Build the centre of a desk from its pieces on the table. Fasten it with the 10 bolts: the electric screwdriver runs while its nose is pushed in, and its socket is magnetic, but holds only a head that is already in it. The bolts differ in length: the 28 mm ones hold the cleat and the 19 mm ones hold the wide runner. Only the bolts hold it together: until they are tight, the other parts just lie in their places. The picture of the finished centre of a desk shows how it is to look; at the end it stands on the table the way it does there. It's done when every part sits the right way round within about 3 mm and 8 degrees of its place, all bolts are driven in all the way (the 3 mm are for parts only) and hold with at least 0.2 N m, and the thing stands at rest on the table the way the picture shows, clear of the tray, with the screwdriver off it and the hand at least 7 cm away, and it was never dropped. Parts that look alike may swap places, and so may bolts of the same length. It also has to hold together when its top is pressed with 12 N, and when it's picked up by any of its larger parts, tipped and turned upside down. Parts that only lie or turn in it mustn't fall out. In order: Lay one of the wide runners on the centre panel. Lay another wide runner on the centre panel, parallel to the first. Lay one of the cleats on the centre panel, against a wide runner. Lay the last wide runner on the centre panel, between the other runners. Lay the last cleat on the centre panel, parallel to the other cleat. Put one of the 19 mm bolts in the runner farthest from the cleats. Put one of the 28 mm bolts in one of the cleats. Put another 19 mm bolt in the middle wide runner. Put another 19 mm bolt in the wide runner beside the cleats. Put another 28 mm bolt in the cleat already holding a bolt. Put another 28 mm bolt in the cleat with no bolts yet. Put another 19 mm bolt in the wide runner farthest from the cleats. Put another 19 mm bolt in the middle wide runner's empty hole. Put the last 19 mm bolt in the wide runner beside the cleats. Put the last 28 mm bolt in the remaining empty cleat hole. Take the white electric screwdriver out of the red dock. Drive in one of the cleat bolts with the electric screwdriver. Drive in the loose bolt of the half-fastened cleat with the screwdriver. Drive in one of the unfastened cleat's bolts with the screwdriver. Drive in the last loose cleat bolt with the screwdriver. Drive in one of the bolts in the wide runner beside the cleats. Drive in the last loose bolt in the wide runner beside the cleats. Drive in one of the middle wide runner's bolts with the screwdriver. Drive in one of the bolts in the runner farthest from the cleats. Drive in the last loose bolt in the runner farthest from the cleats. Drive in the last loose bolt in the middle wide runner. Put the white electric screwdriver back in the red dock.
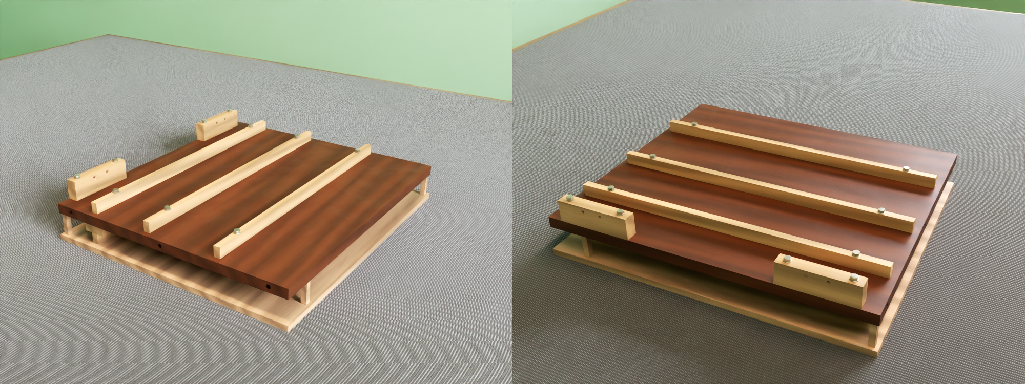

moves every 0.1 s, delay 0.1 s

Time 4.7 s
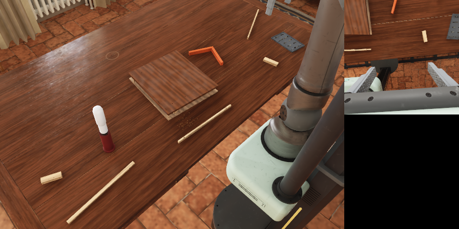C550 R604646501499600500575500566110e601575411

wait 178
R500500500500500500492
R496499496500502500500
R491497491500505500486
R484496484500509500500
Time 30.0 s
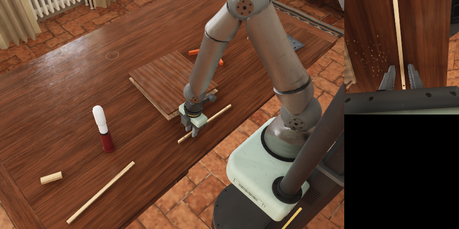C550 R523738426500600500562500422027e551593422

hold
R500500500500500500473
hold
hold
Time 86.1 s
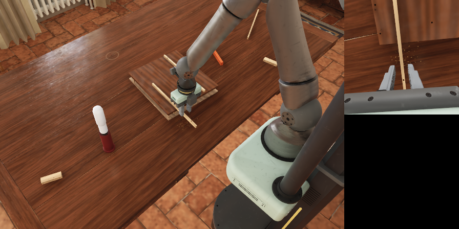C550 R517722440499600500582500558026e569589437

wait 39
R500503501500499500500
R500506501
R499509501
R500511500500499500500
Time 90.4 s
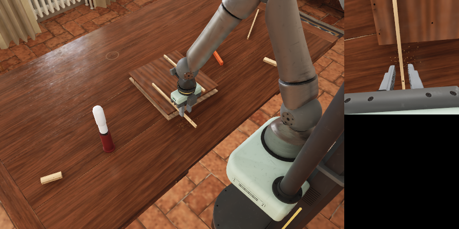C550 R517723440499600500581500558026e568590437

R500510500
R500506500
R499503500
R499502500
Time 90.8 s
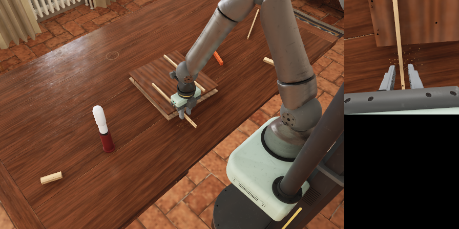C550 R517727440499600500581500559026e565592439

hold
hold
R500500500500500500474
hold
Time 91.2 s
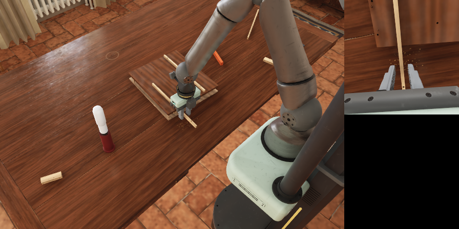C550 R516728440499600500581500559026e565592439

hold
hold
hold
R500497500
R500494500
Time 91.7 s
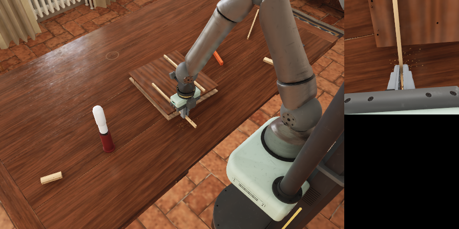C550 R516728440499600500581500559006e565592439

R501494500
R500496500
R500497500
hold
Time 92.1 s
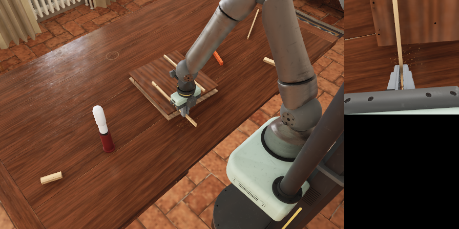C550 R517726440499600500581500559006e566591438

hold
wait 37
R499500502
R495499507
R489498513
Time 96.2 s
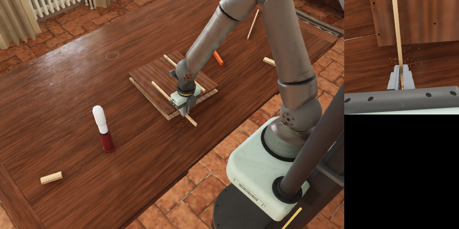C550 R516725440499600500581500559006e567591438

R483497520e499510515
R478497526
R476499532500501500500
R475502534
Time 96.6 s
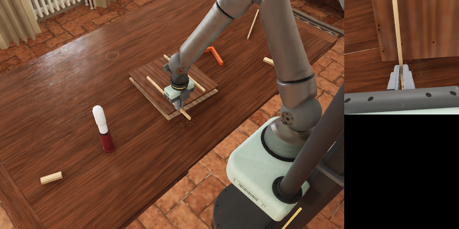C550 R510724449500600500581500559006e566595444

R478504532
R482505527
R489505518
R494504510
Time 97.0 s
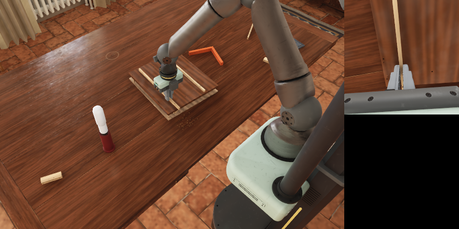C550 R500725463500600500581500558006e563602451

R497501505
hold
R500500501
hold
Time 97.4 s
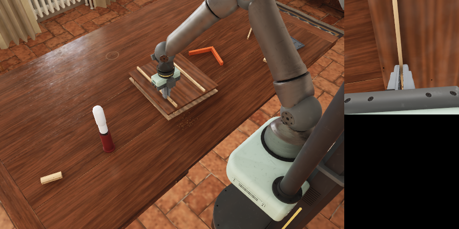C550 R498726466500600500581500558006e562604453

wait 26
R499501500
R499502500
R500502501
R500502501
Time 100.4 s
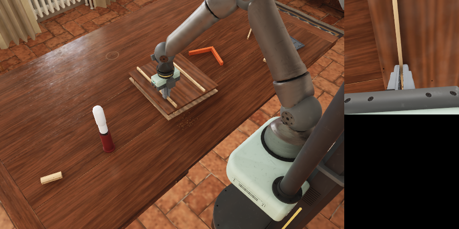C550 R498727466500600500581500558006e561605453

hold
R499501499
hold
R500500500
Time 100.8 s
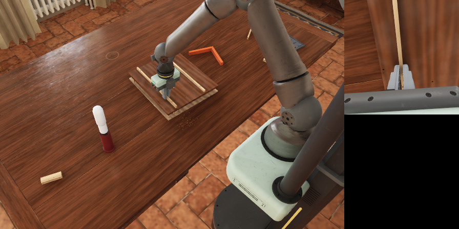C550 R498728466500600500581500558006e561605453

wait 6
R501500500
hold
R501500500
R501500500
hold
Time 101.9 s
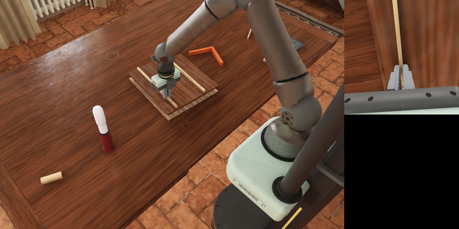C550 R498728466500600500581500558006e561605453

hold
hold
hold
hold
hold
hold
hold
R499501500
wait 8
R500500500
hold
hold
hold
